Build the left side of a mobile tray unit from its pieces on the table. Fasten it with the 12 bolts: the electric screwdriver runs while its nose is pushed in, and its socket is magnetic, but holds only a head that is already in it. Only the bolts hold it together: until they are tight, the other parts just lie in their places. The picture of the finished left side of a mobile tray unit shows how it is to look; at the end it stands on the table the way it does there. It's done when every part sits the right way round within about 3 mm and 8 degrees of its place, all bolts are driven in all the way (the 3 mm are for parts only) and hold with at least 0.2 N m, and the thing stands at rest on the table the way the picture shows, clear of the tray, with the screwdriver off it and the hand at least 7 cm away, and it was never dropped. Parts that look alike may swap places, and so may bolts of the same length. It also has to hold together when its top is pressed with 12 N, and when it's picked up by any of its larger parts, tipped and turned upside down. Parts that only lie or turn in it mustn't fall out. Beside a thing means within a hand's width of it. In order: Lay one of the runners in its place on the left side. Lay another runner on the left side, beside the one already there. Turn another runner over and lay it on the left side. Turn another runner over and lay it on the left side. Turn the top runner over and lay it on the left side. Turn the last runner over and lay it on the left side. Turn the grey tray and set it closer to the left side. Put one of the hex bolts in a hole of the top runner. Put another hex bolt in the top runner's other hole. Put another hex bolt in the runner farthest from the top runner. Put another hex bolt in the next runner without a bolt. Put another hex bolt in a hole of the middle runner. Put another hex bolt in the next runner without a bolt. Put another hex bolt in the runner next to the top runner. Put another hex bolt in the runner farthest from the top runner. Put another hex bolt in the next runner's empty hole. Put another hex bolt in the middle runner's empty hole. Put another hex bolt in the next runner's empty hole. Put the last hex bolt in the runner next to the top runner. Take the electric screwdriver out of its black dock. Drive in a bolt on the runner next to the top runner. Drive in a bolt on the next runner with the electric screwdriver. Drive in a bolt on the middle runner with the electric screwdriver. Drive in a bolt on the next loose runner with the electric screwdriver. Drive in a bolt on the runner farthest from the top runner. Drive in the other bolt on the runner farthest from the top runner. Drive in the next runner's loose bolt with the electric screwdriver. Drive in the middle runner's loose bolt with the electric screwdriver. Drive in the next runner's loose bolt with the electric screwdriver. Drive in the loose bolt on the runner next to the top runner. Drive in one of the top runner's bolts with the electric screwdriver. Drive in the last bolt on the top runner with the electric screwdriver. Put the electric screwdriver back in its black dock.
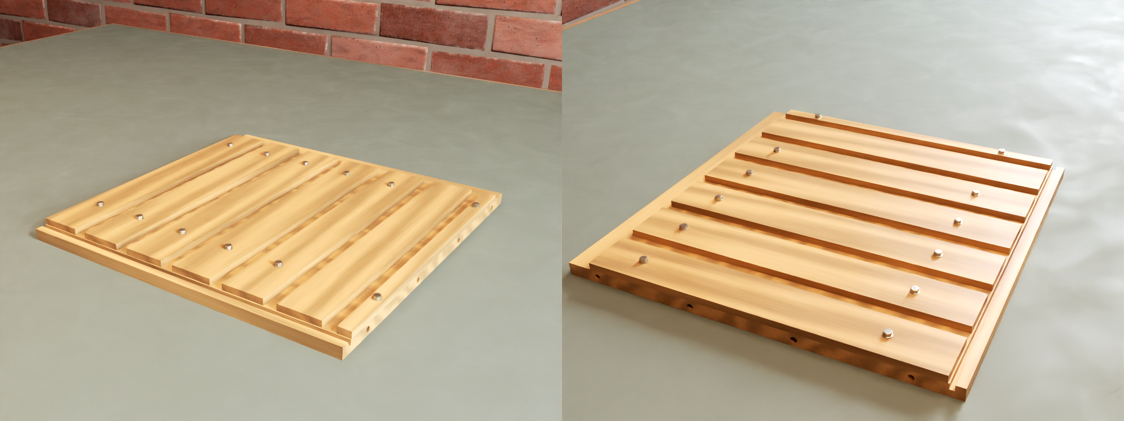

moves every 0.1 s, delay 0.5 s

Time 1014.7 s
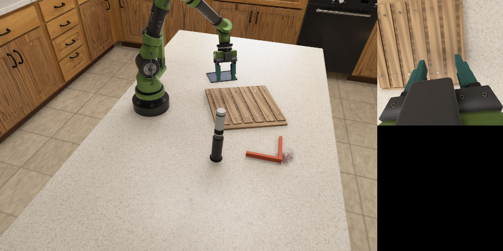C540 R541659510508589456402500481058e478562513

R489487448494504499500
R489489449493504500500
R490491449493504500500
R491493449493504499500
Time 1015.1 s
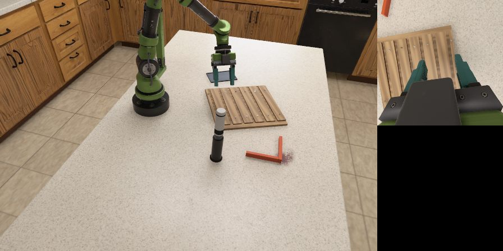C540 R537653488507585448401500487058e470559508

R490495448493504499500
R489496449493503500500
R490497454494503500500
R491499461494503500500
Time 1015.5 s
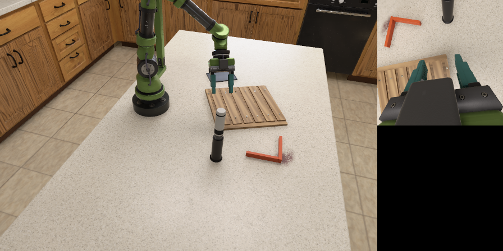C540 R532648466504580440400500492058e465559505

R493500471
R496500481497501500500
R499499491
R500500497
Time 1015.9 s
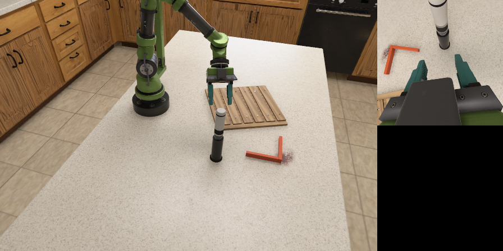C540 R528646445502574433400500497058e467559503

hold
R500500500
hold
hold
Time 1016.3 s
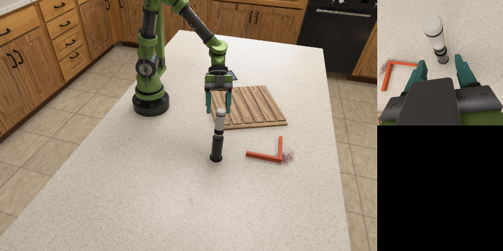C540 R526646436500571429400500500058e469559502

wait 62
R500500499
R500501496
R500502491
R500504486
R500504482
R500504480
R500504481
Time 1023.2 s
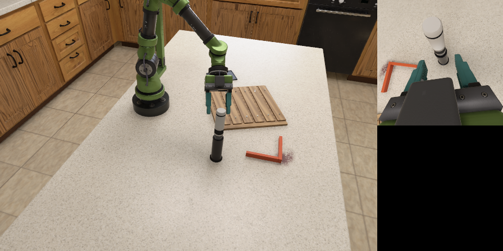C540 R526646435500571429400500499058e470559502

R500503485
R500502490
R500501494
R501500496
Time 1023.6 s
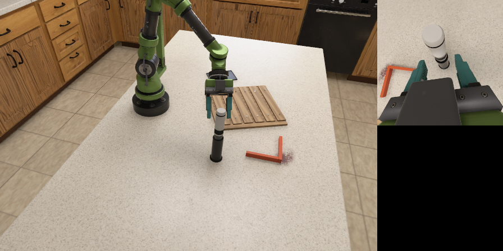C540 R526648429500571429400499500058e473560501

hold
R500500500
hold
R500500500500500500460
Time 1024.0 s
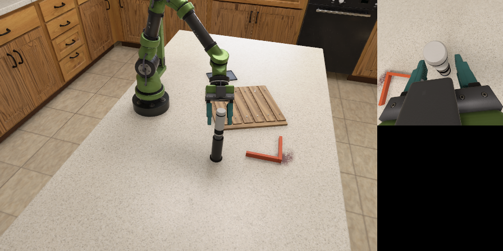C540 R526649423500571429400499500058e476561500

R500500500500500500460
R500500500500500500460
hold
hold
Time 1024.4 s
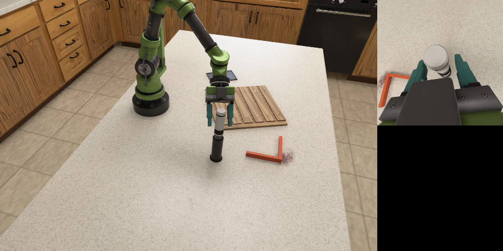C540 R526649423500571429400500500058e476561500

R500500500500500500460
R500500500500500499490
R500500500500500500490
R500500500500500500490
hold
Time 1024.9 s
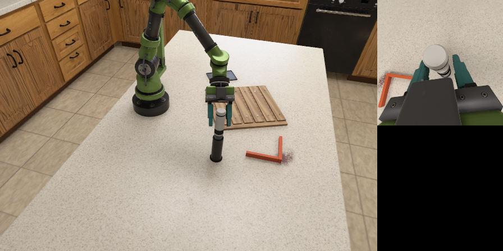C540 R526649423500571429400500500035e476561500

hold
hold
hold
hold
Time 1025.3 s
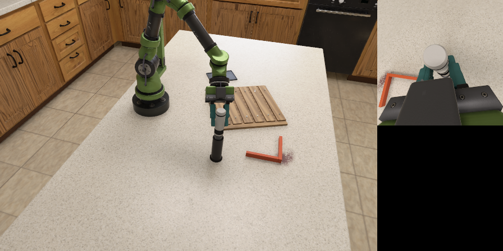C540 R526649423500571429400500500033e476561500

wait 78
R500498500
R500495501
R500488501
R501480500
R501470500
R500461500
R500455501
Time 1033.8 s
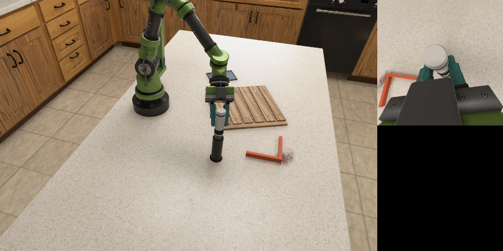C540 R526648423500571429400500500033e476561500

R501453503
R505460510
R509470518
R514483529
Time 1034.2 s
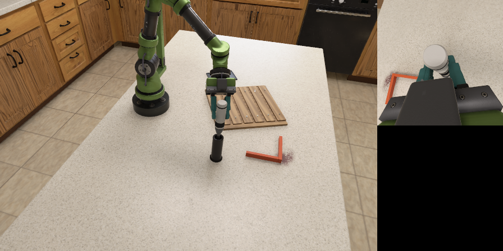C540 R526637423500571430400500500033e469559501

R519495539500501500500
R522505545499502500500
R523510547
R522514547500501500500
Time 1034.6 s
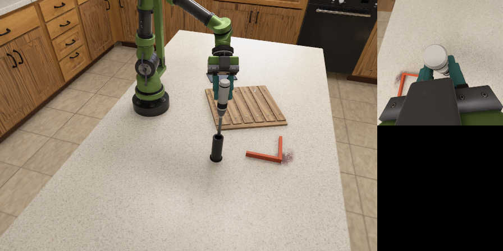C540 R528620427500571429400500500033e461558502

R522517546
R522520544500501500500
R522522543500501500500
R520524540
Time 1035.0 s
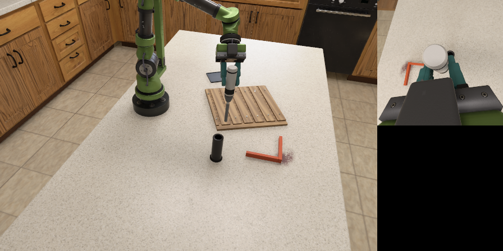C540 R536621445499570429400500501033e464558504

R518526535
R513525526500501500500
R509522517
R504516509
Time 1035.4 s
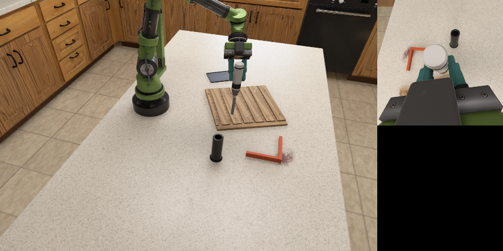C540 R546629465498570429400500503033e475560507

R501511503
hold
R500501500
hold
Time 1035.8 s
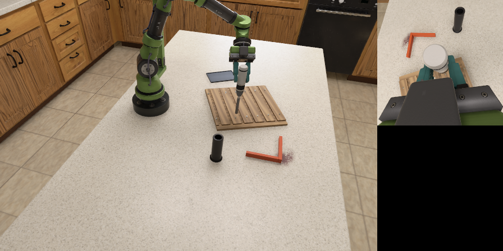C540 R552640476497570429400500504033e485563510

hold
hold
hold
hold
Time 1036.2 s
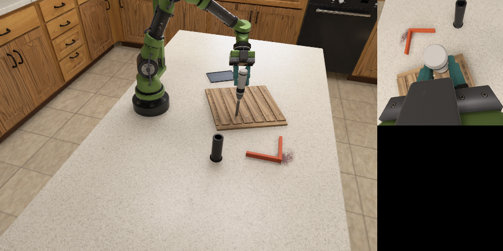C540 R552643477497571429400500504033e486564510

hold
hold
hold
hold
hold
hold
hold
R500500500
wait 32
R499501500
R499502500
R499503501
R499503501
R499502500
R500501500
R500502501
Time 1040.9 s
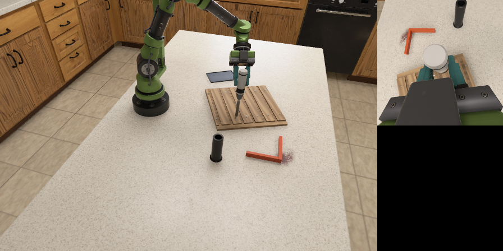C540 R552644477497571429400500504033e486564510

hold
R500503500
R500505500
R499505500
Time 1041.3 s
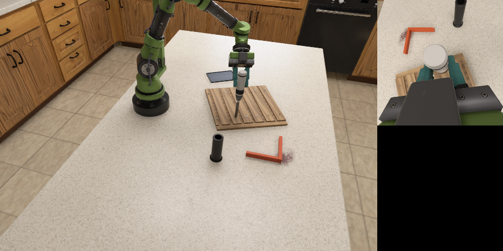C540 R551645477497570429400500504033e487564511

R499505500
R500505500
R500505499
hold
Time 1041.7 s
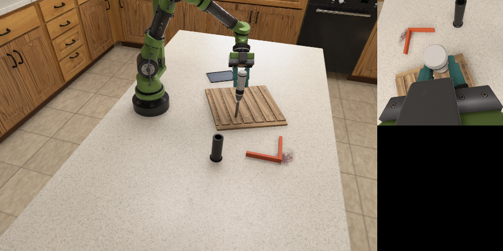C540 R552645477497570429400500504033e487564511

hold
R499504500
hold
R500504500
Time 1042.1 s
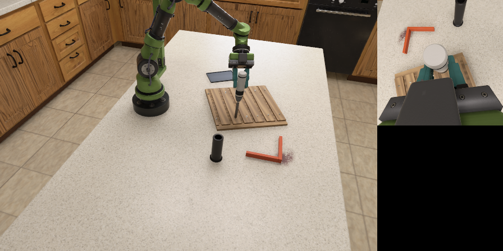C540 R551646477497570429400500504032e487565511

hold
hold
R500504499
R500505499
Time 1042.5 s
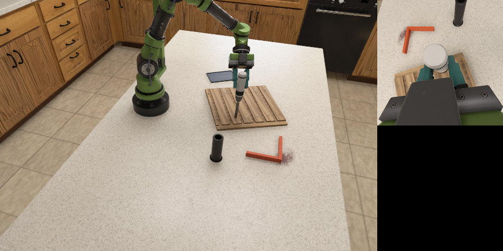C540 R551646477497570429400500504032e487565511

hold
R499505500
hold
hold
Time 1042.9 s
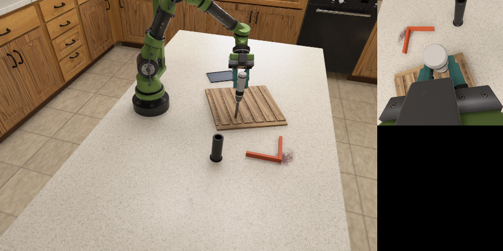C540 R551646478497570429400500504032e488565511

R500505499
hold
hold
hold
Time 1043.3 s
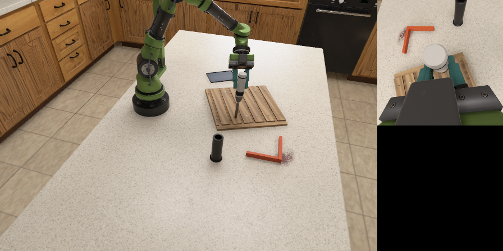C540 R551647478497570429400500504032e488565511

hold
hold
hold
R499504500
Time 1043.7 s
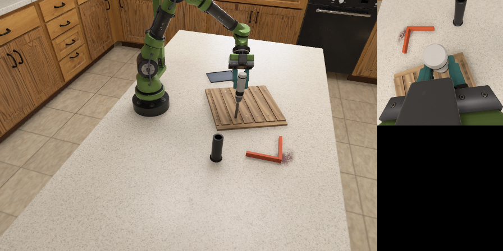C540 R552647477497570429400500504032e488565511

hold
hold
hold
hold
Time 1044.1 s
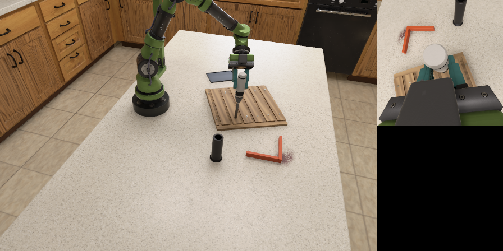C540 R552647477497570429400500504032e488565511

hold
hold
hold
hold
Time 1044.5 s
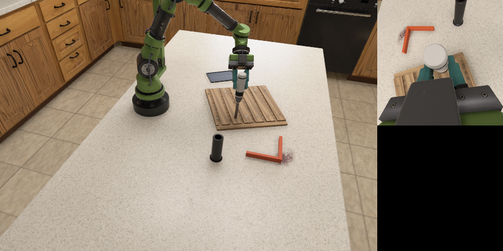C540 R551647478497570429400500504032e488565511

hold
hold
R500504500
hold
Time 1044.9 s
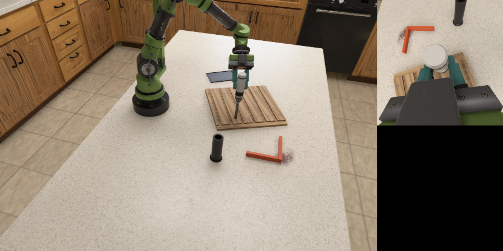C540 R551647478497570429400500504032e488565511

hold
hold
hold
hold
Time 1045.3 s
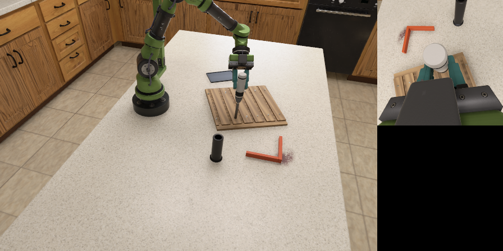C540 R551647478497570429400500503032e488565511

hold
hold
hold
hold
hold
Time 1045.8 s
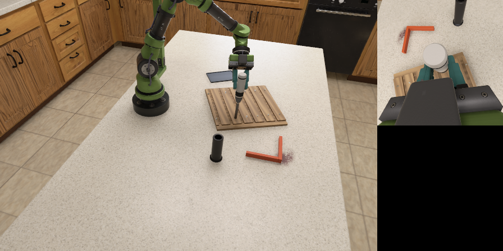C540 R551647478497570429400500504032e488565511

hold
hold
hold
hold
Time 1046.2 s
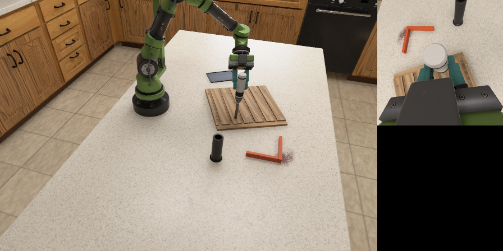C540 R551647478497570429400500504032e488565511

hold
hold
hold
hold
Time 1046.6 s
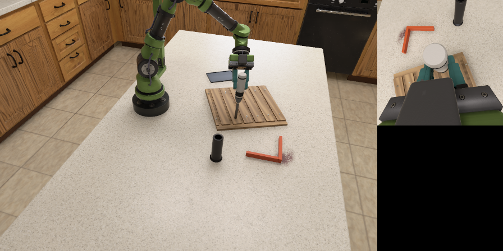C540 R551647478497570429400500504032e488565511

R499502500
R499499500500498499500
R499498500500497500500
R500497500501497500500
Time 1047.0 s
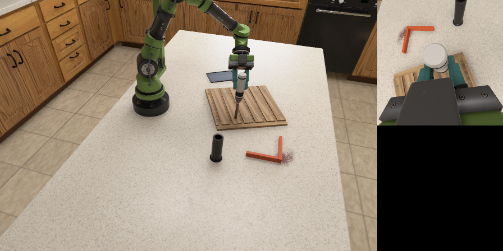C540 R551647478497570429400500504032e488565511

R500495500501498500500
R500493500
R500493500
R500493500
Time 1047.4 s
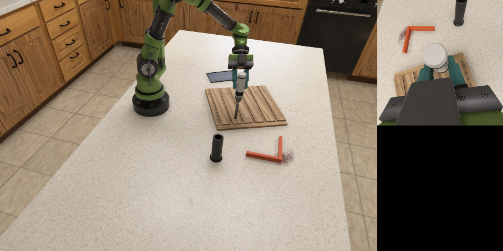C540 R551646478499570429400500502032e487564511

R500494500
hold
hold
hold
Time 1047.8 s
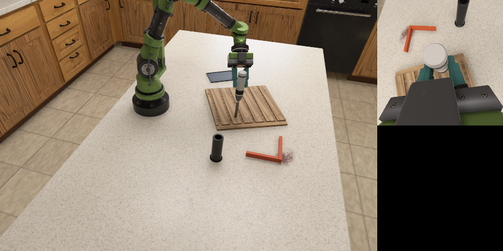C540 R551645477500571430400500500032e485564510

hold
hold
hold
hold
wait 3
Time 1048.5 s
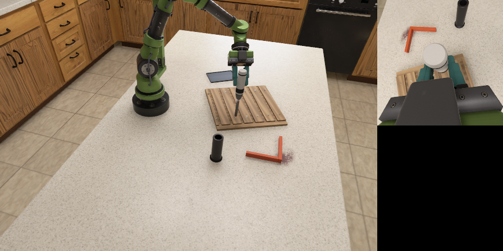C540 R551643477500571429400500500032e484563510

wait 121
R502498500
R505497501
R510496501
R517497501500501500500
R521499501500502500500
R521500502500503500500
R518501502
R513502501
R507502501
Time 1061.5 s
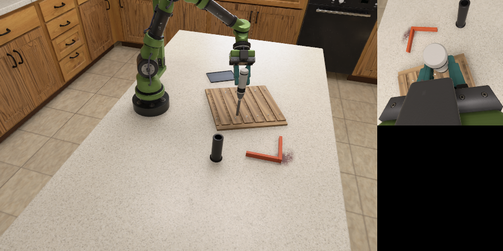C540 R554642478500571430400500500032e488565511

R503501500
hold
R500499500
hold
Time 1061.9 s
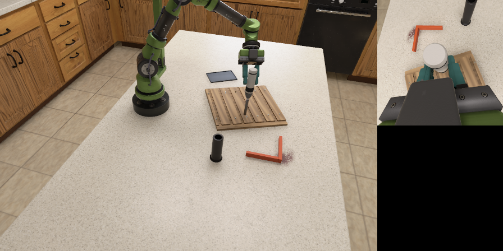C540 R563643478498571430400500503032e495568512

hold
hold
hold
hold
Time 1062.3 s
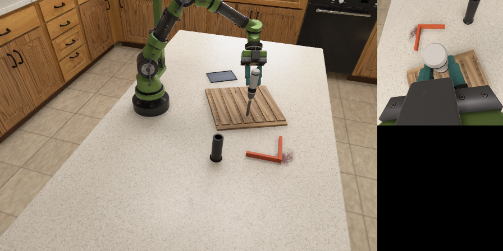C540 R564643478498571430400500503032e495569512

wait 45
R500500501
R500502501
R500503502
R500503501
R500503500
hold
R500502500500501500500
R500503500
hold
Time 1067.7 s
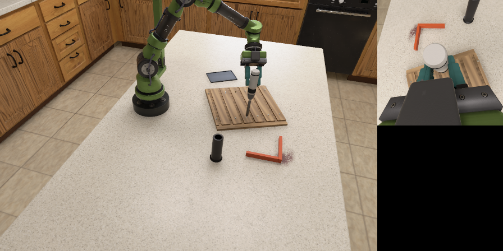C540 R564645479498571430400500503032e496569512

R500504500
R500505500
R500506500
R499506500
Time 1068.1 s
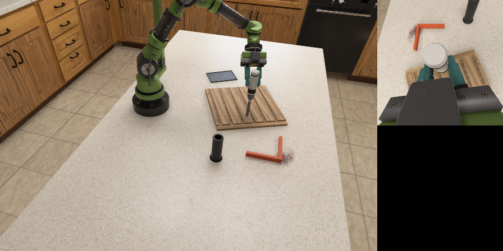C540 R564645479497571429400500504032e496569512

R499505500
R499505500
R500505500
hold
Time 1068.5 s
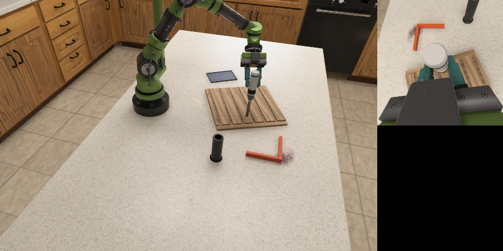C540 R564646479497571429400500504032e497570512

hold
hold
R499504499
hold
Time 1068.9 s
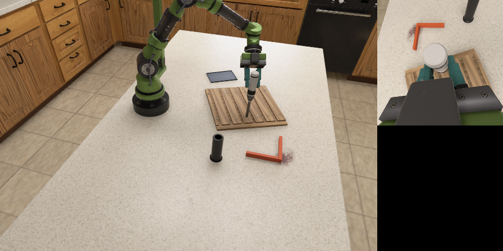C540 R564646479497571429400500504032e497570512

R499504500
R500505500
hold
hold
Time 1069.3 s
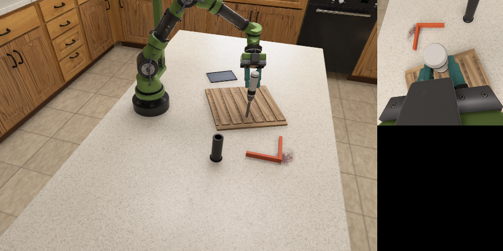C540 R564646479497571429400500504032e497570512

hold
hold
R499505499
hold
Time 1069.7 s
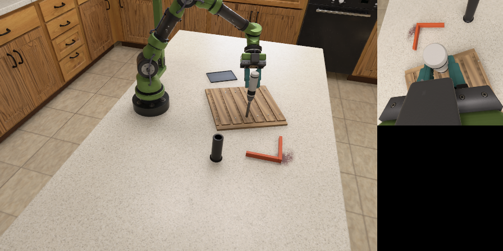C540 R564647479497571429400500504032e497570512

R499505500
hold
hold
hold
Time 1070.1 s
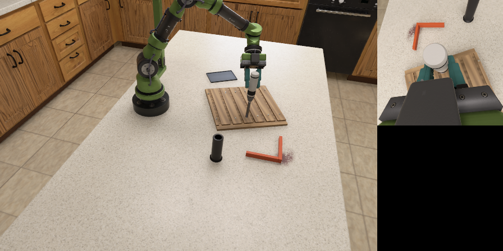C540 R564647479497571429400500504032e497570512

R500506499
hold
hold
hold
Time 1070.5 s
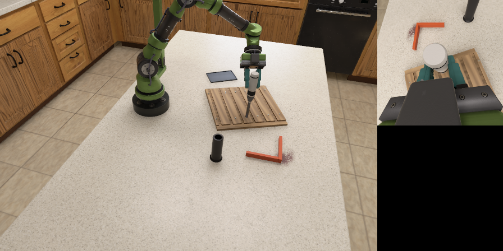C540 R564647479497571429400500504032e497570512

hold
hold
hold
hold
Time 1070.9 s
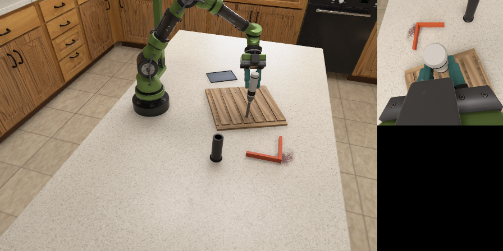C540 R564647479497571429400500504032e497570512

hold
hold
hold
hold
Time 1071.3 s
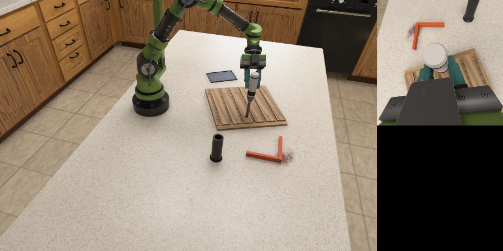C540 R564647479497571429400500504032e497570512

hold
hold
hold
hold
